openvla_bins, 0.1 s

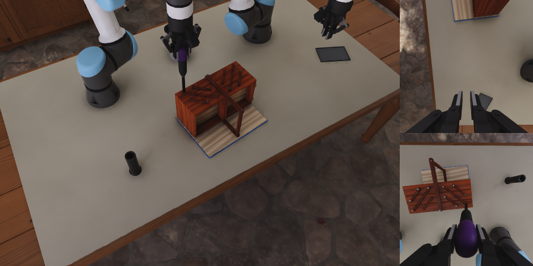R -59 -271 1061, -1 55 83, -87 41 -28, 34. L 478 -379 1205, 0 55 84, -49 -73 48, 14. Camera 1119, 0 -55 -83

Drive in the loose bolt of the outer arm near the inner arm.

128 128 128 128 128 128 73 128 128 128 128 128 128 42
